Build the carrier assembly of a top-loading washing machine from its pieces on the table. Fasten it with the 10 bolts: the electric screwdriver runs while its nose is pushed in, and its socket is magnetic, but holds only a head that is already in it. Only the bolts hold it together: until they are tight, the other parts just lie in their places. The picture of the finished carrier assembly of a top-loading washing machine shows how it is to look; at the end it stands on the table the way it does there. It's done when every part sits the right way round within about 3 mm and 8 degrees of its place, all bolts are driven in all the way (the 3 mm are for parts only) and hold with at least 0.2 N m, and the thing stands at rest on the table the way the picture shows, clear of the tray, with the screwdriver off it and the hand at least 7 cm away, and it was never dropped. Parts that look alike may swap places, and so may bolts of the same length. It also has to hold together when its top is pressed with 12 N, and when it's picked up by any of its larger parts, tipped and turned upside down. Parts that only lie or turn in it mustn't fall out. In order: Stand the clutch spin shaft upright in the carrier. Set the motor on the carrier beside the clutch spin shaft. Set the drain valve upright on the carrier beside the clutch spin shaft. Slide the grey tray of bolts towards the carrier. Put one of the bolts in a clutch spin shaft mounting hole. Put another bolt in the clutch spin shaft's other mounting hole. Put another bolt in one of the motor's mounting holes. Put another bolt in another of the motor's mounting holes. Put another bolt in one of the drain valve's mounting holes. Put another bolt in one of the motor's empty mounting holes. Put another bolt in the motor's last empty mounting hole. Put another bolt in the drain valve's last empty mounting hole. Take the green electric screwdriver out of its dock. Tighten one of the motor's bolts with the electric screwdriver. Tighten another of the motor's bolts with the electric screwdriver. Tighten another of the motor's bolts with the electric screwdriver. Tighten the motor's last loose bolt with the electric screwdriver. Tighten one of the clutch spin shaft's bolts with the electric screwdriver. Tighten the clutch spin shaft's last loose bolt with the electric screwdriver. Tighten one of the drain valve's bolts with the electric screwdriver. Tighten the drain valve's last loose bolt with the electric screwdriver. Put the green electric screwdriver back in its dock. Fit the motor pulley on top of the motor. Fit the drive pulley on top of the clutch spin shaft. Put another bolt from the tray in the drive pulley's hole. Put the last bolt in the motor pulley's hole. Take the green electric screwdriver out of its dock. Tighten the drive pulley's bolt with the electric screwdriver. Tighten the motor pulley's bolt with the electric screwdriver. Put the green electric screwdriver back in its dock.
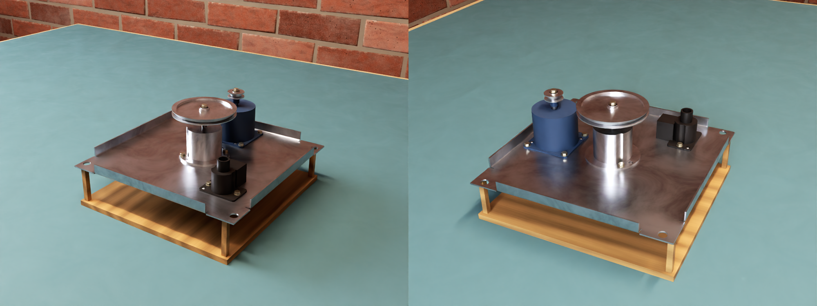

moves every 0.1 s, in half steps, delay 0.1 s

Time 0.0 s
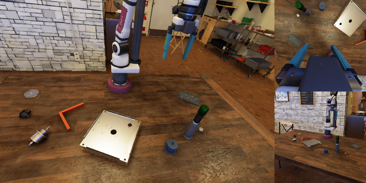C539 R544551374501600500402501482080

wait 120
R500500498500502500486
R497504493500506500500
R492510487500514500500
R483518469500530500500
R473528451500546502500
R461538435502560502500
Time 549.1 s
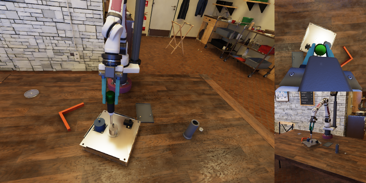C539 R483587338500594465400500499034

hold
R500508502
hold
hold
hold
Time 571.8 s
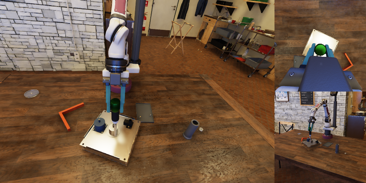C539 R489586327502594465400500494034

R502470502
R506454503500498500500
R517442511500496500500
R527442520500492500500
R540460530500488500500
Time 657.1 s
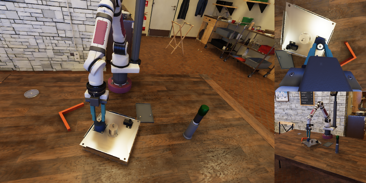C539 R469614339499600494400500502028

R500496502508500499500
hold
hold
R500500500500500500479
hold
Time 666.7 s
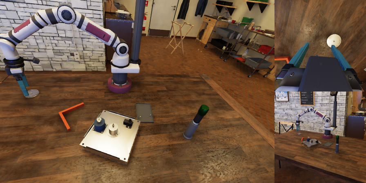C539 R358623390494600495450501587080

R455508566502516502500
R470506548502512502500
R484502528
R492500511
hold
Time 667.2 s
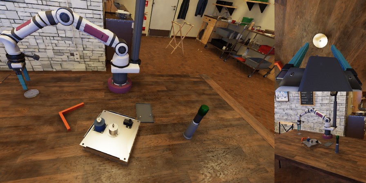C539 R351624400492600496457500590080

R500500502500502500500
R500500500
hold
hold
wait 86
R500506500
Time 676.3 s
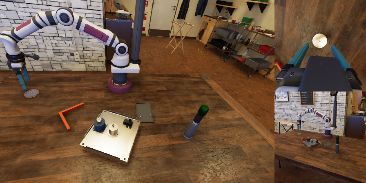C539 R351624400492600496458500591080

R500512500502500498500
R500524500503500494500
R500538498503500492500
R500546498503500492500
R500546498503500492500
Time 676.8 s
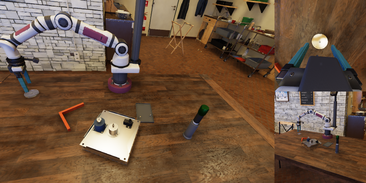C539 R351631400497600499458500591080

R500542498
R500536498502500498500
R500528498
R500524498
R500518500
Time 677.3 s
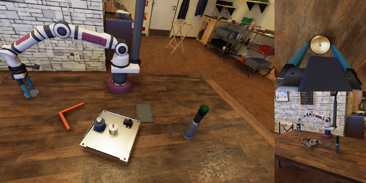C539 R351640400500600501458499591080

R500512500
hold
R500504500500500500500
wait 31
R500502500
R500502500500500500460
R500502500500500500460
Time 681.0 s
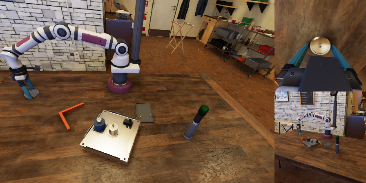C539 R351641400500600500458500591080

R500502500500500500460
R500502500500500500490
R500502500500500500490
R500502500500500500490
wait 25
R502498502
R502494500
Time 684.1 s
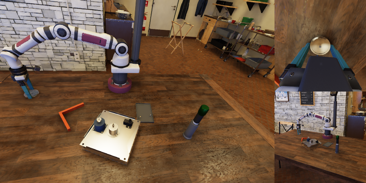C539 R351641400500600500458500591072

R501484496500498500500
R502472490
R512464474500494500500
R523464455500488500500
R536468437500484500500
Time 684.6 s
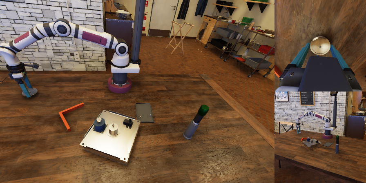C539 R354634394499600500453500588072

R546472424500480498500
R555474419500478498500
R559474420498478498500
R563476423498478498500
R566476425500478498500
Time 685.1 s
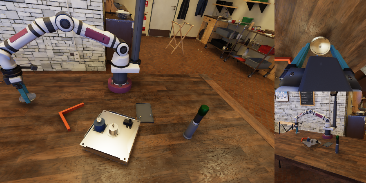C539 R367628376500600500439500579072

R572476426500476500500
R577478431498476500500
R581480434498476498500
R583480436500476498500
R582482440500476498500
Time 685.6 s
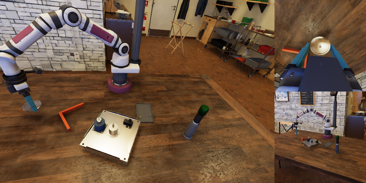C539 R389621355499600501422499562072

R582484442498476498500
R584482444498476498500
R589480447500476498500
R592480454500474498500
R595482460500474498500
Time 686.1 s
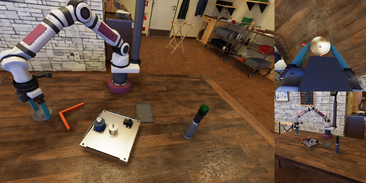C539 R412617341499600500410499543072

R597482464500474498500
R598484467500474498500
R599486473500474498500
R600486479498474498500
R600488483499474496500
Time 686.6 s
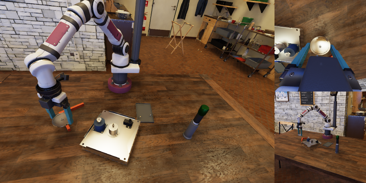C539 R436613333499600500403499523072

R603490488501474496500
R602490492500474498500
R604490496500472498500
R605492502500472498500
R606494508500472498500
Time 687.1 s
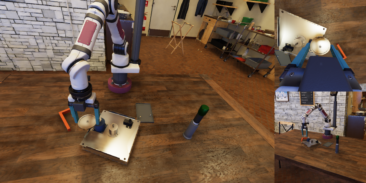C539 R466610331499600500400499495072

R595500513500474498500
R583506515500478498500
R561512513503482496500
R537516508502488498500
R517516505
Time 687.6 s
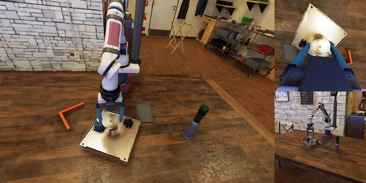C539 R484611334500600500403500478072

R506512503
hold
hold
hold
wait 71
R500502500492500497500
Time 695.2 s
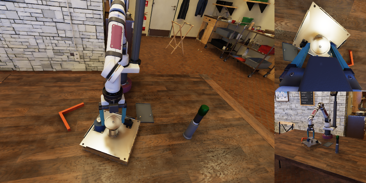C539 R486613335499600500403500477072

R500502500484500496500
R500504502477498494500
R501504504473498494500
R501504504477500492500
R500504502484500496500
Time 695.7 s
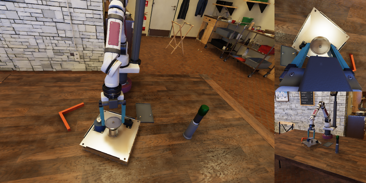C539 R486614335505598480403500476072

R498506500492500499500
R500506500
R500504500
R498504500
hold
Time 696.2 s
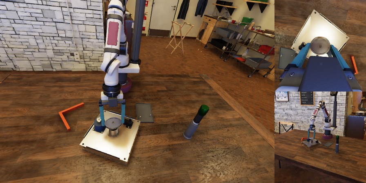C539 R485615335505597477403500476072

R500504500
R502502498
R504504499
R502504498
R498504500
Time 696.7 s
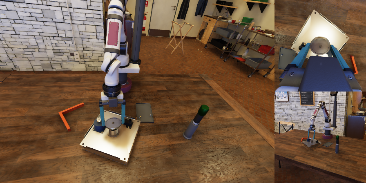C539 R486615335505597477403499476072

hold
R496502497
hold
R500504498
R502504498
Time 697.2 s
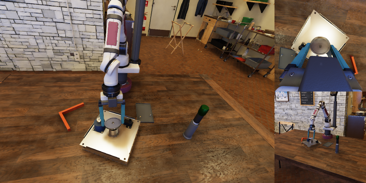C539 R485615335506597477403500476072

R504504499
R502504498
R498504498
hold
R496500497
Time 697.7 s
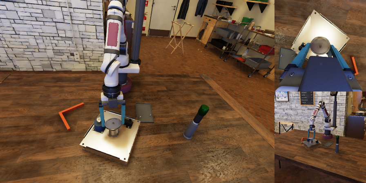C539 R486615335506597477403500476072

hold
R498500498
R501500496
R503500496
hold
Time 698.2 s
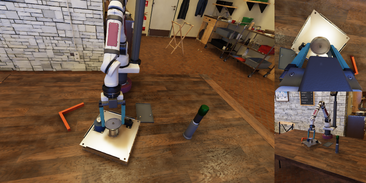C539 R486615335505597478403500476072

R501500496
R501500496502500500500
R501502496508500501500
R501502496514500504500
R501502496516500504500
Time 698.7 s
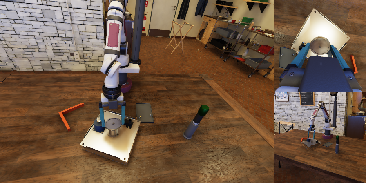C539 R486616335504599485403500476072

R501500496516500504500
R500500498516500504500
R500500498514500502500
R500500498512500502500
hold
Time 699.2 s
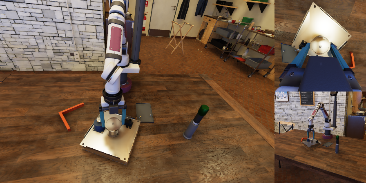C539 R486616334500600500403500476072

R500500498502500502500
hold
hold
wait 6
R500502498
R500504498
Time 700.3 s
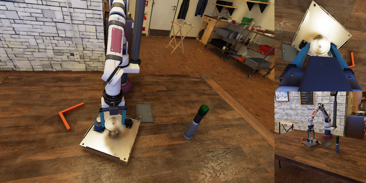C539 R486616335499600501403500476072

R500506498
R500506500
R500508500
hold
hold
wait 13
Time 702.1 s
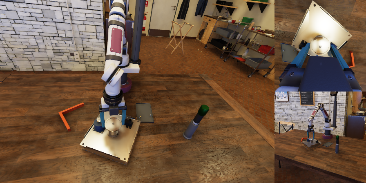C539 R486616335500600501403500476072

hold
hold
hold
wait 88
R500508500502492498500
R500508500504486499500
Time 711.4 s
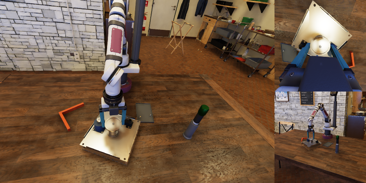C539 R486616334500600501403500476072

R500508500502488502500
R500504500497492504500
R500504500495498503500
R500504500496506501500
R500504500496512497500
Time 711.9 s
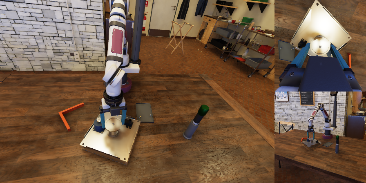C539 R486617335498600500405498469072

R500504500499514494500
R500504500501516494500
R500504500503516496500
R500504500504514499500
R498504500506508501500
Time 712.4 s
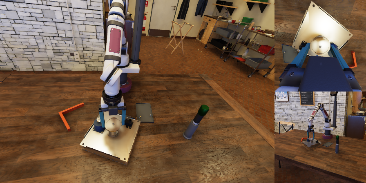C539 R486616334501600500402501481072

R498504500504502503500
R498504500501496504500
R498504500497488504500
R500504500496486499500
hold
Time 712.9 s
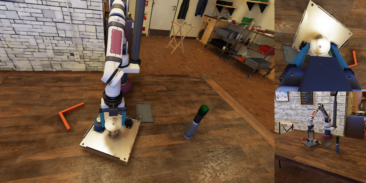C539 R486617335499600501402500479072

R500504500500496500500
hold
hold
hold
hold
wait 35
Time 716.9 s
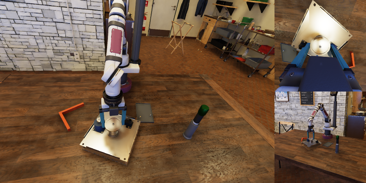C539 R486617335500600501403500476072

hold
hold
hold
hold
hold
R500504500500500500514
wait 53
R500498500
R500494500
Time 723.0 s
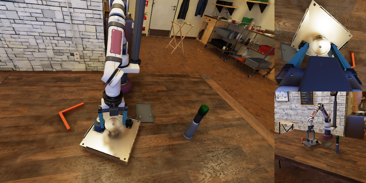C539 R486617335500600501403500476080

R502486500500498500500
R506472503499492504500
R517460509498482510500
R532452515499466518500
R543452525500452524460
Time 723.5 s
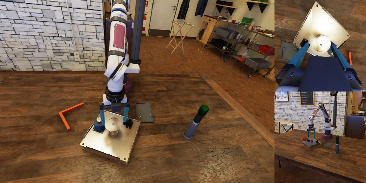C539 R487611335496600500405496470080

R549460534502444529460
R553472537503438533460
R553484539502436537460
R551498538504436537462
R548508540506436537500
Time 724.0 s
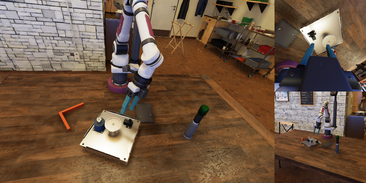C539 R502602345467594490442471424028

R546516544508438538500
R544522545508440540500
R544530545508440542500
R542538545509442544500
R537546546511444544500
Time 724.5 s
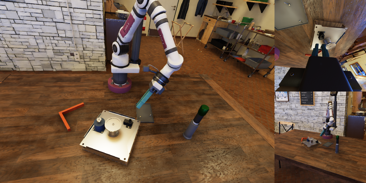C539 R514608357445578470505467406012

R535556548511446544500
R533566548509450544500
R529576545507456544500
R524576540508462540500
R519570533507470531500
